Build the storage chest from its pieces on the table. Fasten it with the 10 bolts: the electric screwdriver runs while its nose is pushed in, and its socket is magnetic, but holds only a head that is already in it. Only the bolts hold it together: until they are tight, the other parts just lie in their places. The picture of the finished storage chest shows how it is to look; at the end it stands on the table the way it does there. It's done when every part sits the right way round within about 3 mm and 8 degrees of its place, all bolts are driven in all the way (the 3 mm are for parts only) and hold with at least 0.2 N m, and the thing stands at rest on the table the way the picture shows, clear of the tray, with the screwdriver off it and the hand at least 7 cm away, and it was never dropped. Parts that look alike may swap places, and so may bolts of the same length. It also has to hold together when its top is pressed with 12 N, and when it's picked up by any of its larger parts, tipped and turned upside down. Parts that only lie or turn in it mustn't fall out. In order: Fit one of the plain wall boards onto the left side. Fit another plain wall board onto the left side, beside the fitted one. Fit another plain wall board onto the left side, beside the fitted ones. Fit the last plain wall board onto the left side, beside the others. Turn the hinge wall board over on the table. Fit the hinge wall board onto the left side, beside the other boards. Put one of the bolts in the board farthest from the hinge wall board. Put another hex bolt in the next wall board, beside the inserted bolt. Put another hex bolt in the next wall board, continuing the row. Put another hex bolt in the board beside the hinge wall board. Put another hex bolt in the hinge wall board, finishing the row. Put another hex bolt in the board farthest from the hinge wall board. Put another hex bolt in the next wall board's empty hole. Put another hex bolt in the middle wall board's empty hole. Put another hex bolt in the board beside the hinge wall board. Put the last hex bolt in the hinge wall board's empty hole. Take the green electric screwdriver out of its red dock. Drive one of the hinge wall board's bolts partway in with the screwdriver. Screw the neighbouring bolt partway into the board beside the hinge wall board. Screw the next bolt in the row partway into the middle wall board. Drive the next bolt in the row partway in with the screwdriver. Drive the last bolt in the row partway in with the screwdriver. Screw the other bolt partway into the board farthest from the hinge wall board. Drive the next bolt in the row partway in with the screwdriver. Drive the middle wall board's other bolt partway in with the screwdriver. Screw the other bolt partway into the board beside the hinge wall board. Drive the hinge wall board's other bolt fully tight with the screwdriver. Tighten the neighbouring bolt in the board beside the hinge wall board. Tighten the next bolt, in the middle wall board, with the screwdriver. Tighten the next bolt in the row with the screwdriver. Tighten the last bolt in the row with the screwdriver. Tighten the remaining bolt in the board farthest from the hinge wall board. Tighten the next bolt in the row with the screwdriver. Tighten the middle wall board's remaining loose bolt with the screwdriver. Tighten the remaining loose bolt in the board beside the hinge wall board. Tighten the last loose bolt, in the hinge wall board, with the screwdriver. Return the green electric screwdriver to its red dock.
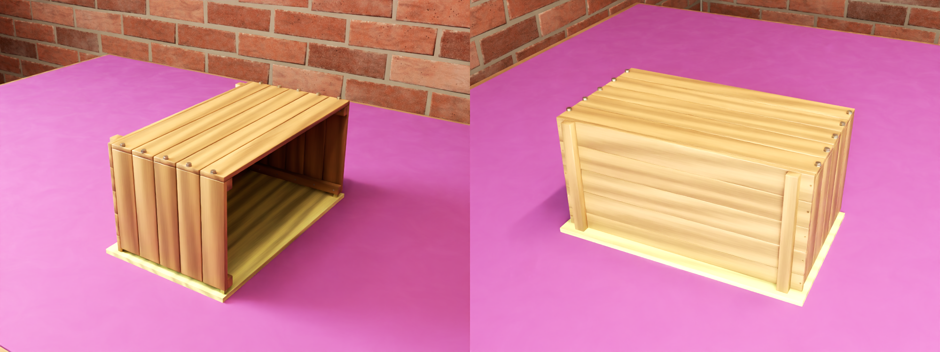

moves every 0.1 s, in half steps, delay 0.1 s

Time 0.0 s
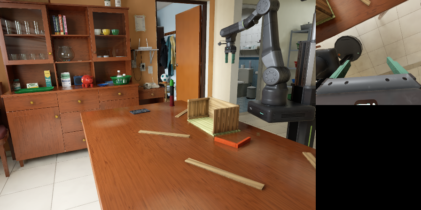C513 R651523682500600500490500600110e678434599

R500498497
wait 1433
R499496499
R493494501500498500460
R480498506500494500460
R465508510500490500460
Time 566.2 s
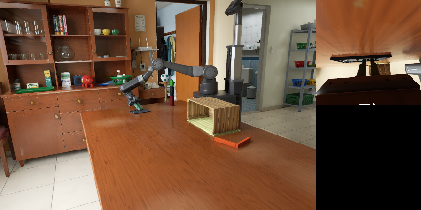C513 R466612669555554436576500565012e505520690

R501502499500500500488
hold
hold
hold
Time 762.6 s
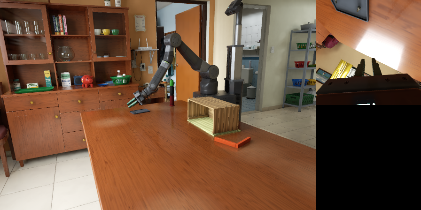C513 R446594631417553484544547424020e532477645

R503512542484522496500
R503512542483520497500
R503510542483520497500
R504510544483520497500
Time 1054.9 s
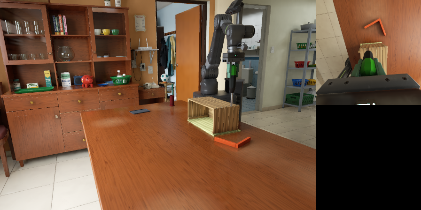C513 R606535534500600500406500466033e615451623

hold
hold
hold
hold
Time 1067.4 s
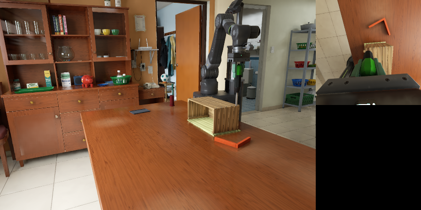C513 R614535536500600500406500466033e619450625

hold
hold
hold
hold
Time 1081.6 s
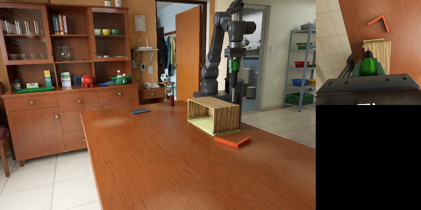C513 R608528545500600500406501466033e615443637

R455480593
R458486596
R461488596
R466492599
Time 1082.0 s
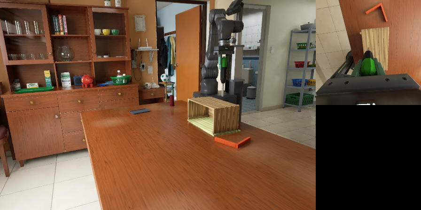C513 R599525566501600500406501466033e612435655

R469496602
R472502602
R473506600500502500500
R476510595
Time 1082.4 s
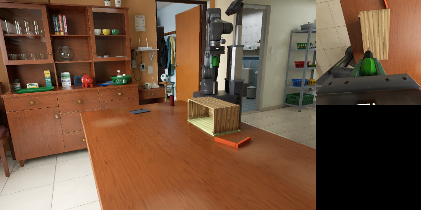C513 R592525588501600500406500466033e611432674

R482514581
R489516559
R494514534
R497508517
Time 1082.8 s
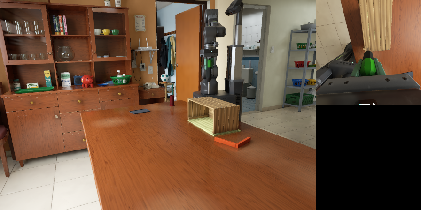C513 R589529604501600500406500466033e611431685

hold
hold
hold
hold
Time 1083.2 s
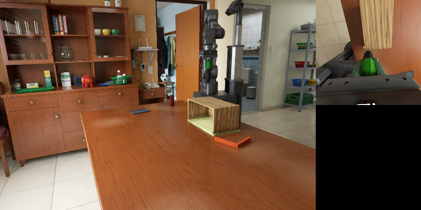C513 R589530604500600500406500466033e611431685

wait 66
R499498507
R497498514
R496498518
R496502516
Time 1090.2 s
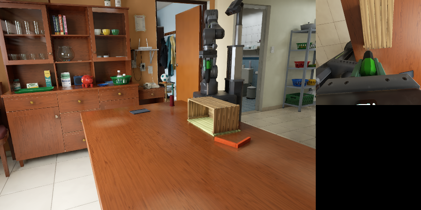C513 R588530607501600500406500466033e611431687

R497506511
R499510507
R500510503
R499508501
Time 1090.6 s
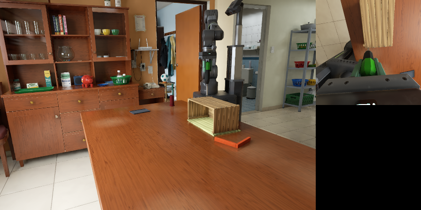C513 R588533608500600500406500466033e611431687

R499506501
hold
R500502503
hold
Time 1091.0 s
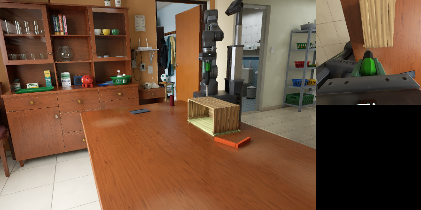C513 R588534608500600500406500466033e611431686

hold
R501502501
hold
hold
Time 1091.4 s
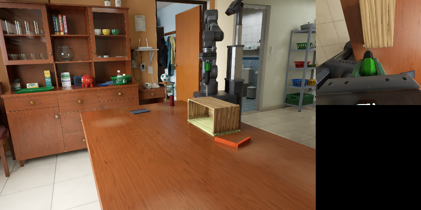C513 R588534608500600500406500466033e611431686

R499504501
hold
hold
hold
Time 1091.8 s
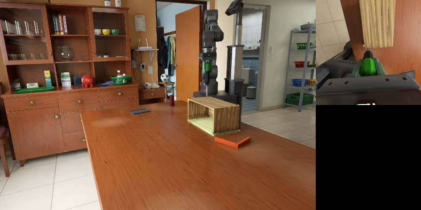C513 R588534608500600500406500466033e611431686

R500504500
hold
R500504503
R500508503
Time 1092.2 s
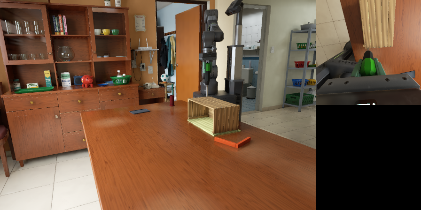C513 R588534608500600500406500466033e611431686

R500510503
R499508501
hold
hold
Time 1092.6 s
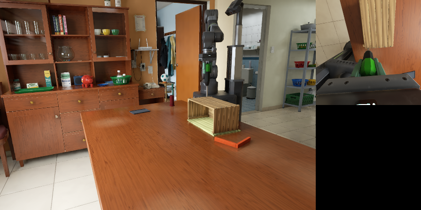C513 R588535608500600500406500466033e611431686

hold
R500506503
hold
hold
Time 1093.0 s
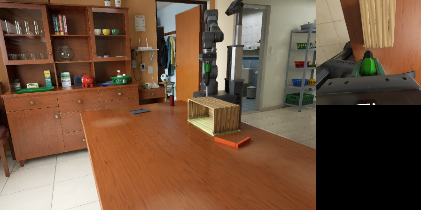C513 R588535608500600499406500466033e611431686

R499506501
hold
hold
hold
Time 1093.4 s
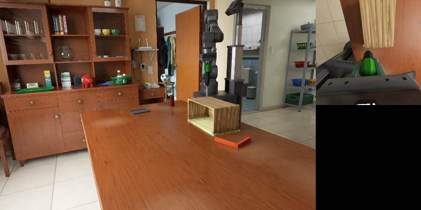C513 R588535608500600500406500466033e611431685

hold
hold
hold
hold
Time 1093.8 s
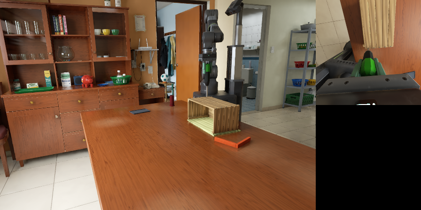C513 R588535608500600500406500466033e611431685

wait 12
R499502501
R499496501
R500496503500496500500
R500498503500492500500
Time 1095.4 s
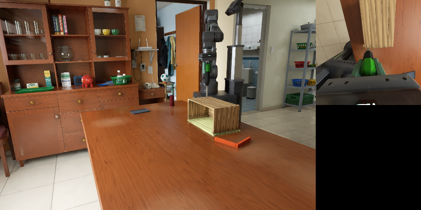C513 R588534608501600500406500466033e611431686

R500496503500492500500
R499488501
R499484501501502499500
R499486501500508500500
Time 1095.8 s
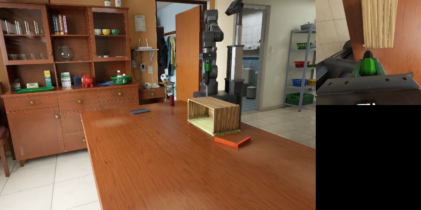C513 R588533608501600500407500462033e611431687

R499494501500508500500
hold
hold
hold
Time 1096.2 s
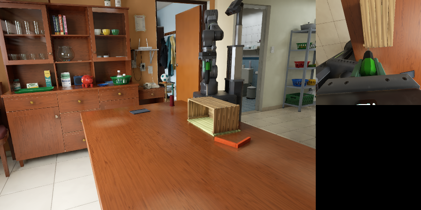C513 R588532608501600500406501466033e611431687

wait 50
R494494500
R486492497
R473490493
R466490489
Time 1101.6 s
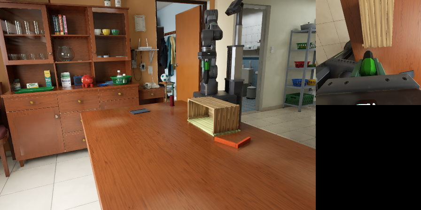C513 R585531607501600500406501466033e611431686

R470494490
R480498494
R490502499
R494508500
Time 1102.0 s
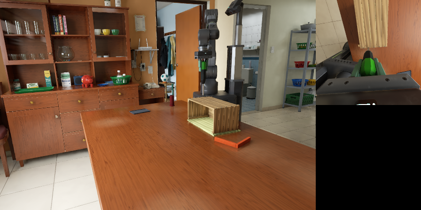C513 R580531605501600500406501466033e610431682

R499510501
R500508503
R501504504
R501502501
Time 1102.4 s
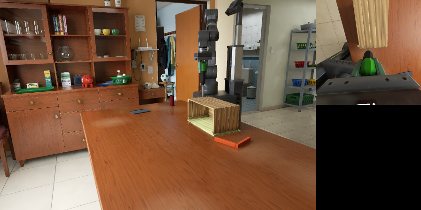C513 R580533605501600500406501466033e610431681

hold
hold
R500502503
hold
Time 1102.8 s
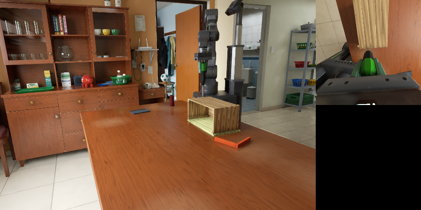C513 R580534605501600500406500466033e610431681

hold
R500504500
hold
hold
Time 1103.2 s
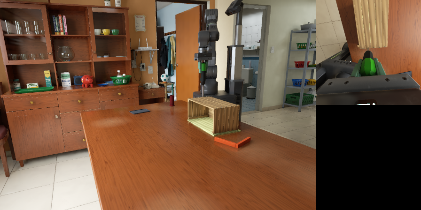C513 R581534605501600500406501466033e610431681

R500502503
R500504503
R500502503500500500500
R500504503
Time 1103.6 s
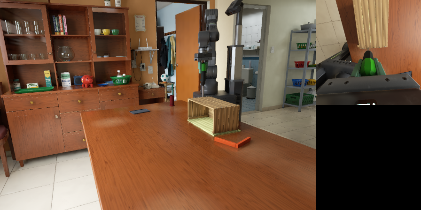C513 R581534605500600500406500466033e610431681

R499506501
R499510501
hold
R500508503
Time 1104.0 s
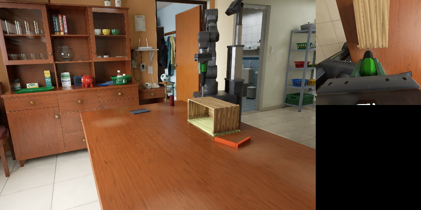C513 R581535605500600500406500465033e610431680

hold
hold
hold
hold
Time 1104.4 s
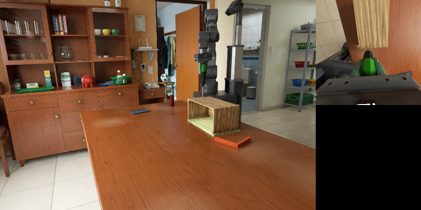C513 R581535605500600500406500465033e610431680

R499508501
hold
hold
hold
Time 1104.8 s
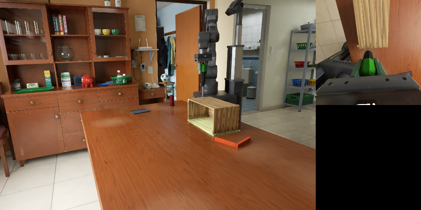C513 R580535605500600500406500465034e610431680

hold
hold
hold
hold
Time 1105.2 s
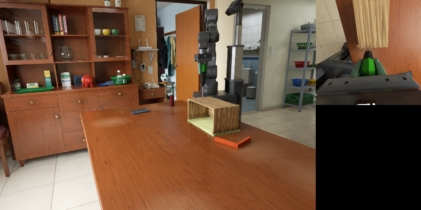C513 R580536605500600500406500466035e610431680

hold
hold
hold
hold
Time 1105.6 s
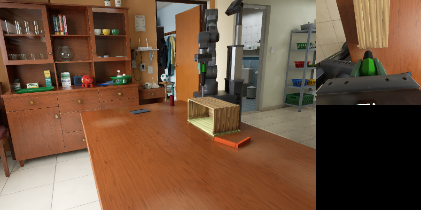C513 R580536605500600500406500466035e610431680

hold
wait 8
R499502501
R499498501
R499494501
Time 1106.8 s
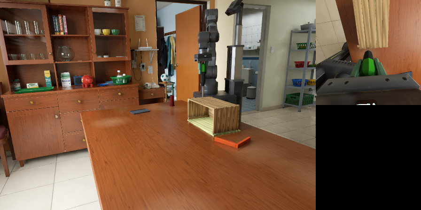C513 R580535605501600500406501466035e610431680

R500496503500494500500
R500496503500492500500
R500488503
R500480503
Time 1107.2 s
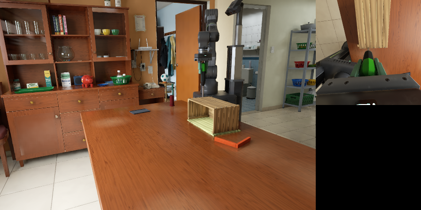C513 R580534606501600500407501463035e610431681

R500484503500504500500
R500494500500508500500
hold
hold
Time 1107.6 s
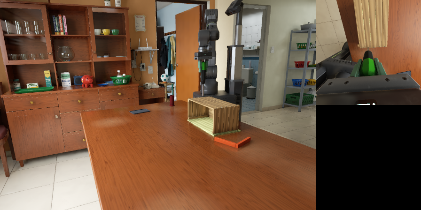C513 R581533605501600500406501466035e610431682

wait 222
R499496501
R492494500
R483492497
R473490493
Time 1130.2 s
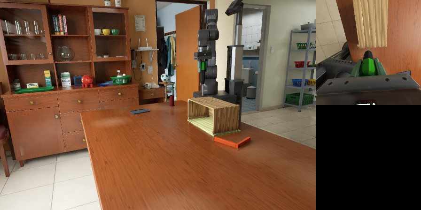C513 R578532605501600500406501466035e610431681

R467488487
R472492489
R482500496
R492504500
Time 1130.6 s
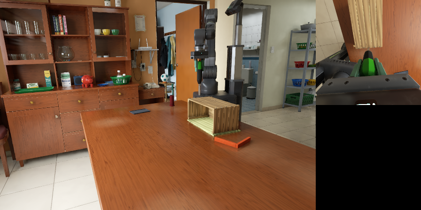C513 R573531603501600500406501466035e609431677

R497508503
R499510501
R499508501
R500504503
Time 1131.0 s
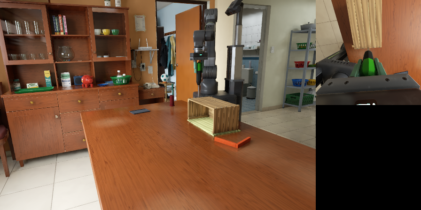C513 R573534602500600500406501466035e608432676

R500502503
R500502503
R500502503
hold
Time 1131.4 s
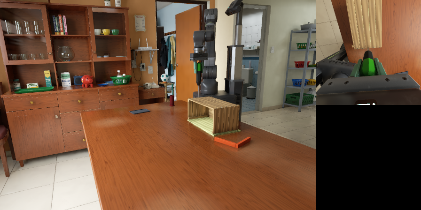C513 R573534603500600500406500466035e608431676

hold
R499502501
hold
R501504501
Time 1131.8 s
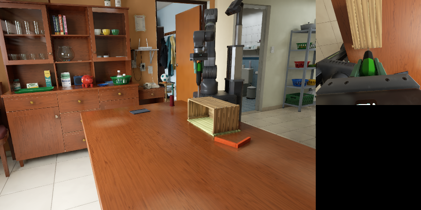C513 R572534603501600500406501466035e608432675

R501504501
hold
hold
R499504501
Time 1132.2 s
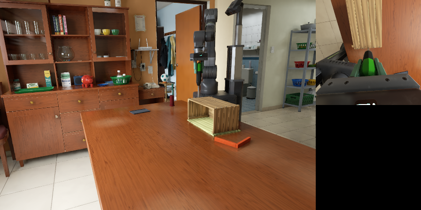C513 R573534603500600501406500466035e608432675

R499506501
R499508501
R499508501
R499508501
